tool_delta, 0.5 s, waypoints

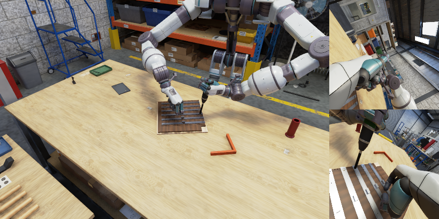R 47 784 1010, 0 100 -1, 54 -1 -84, 1, tips 24 43 133, 27 74 135, 8 54 93. L 170 599 1074, -80 -23 55, 56 2 83, 0, tips 83 -118 99, 31 -43 81, 7 -40 75. Base. Camera 844, -2 60 80, 100 3 0

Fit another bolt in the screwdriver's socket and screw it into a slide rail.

R501501500500500500499t500500500i500500500m500500500 L498501500501498500500t500500500i500499497m501497496 B500500500
